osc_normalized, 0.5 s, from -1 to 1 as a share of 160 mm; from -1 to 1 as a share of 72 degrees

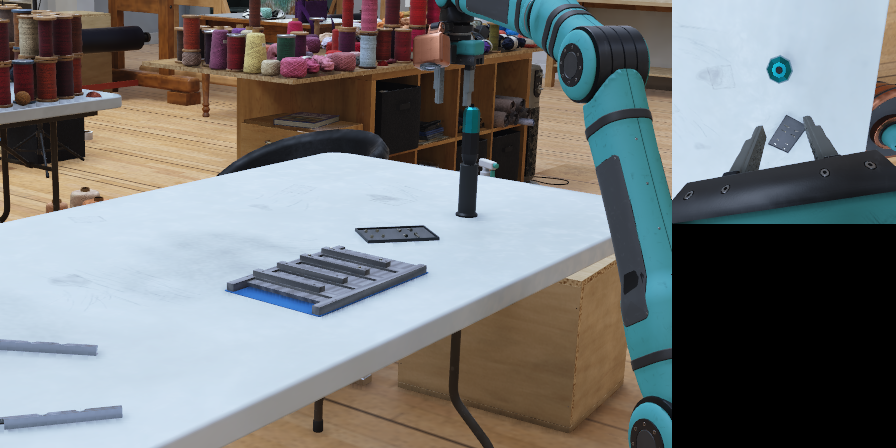R 741 -501 260, -1 1 -100, -100 -2 1, 53. Base. Camera -322 1526 572, 54 -81 -25, -83 -56 2

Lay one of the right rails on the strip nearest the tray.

[0.079, 0.696, -0.145, -0.002, 0.000, -0.106, 0.04, 0.000, 0.000, 0.000]
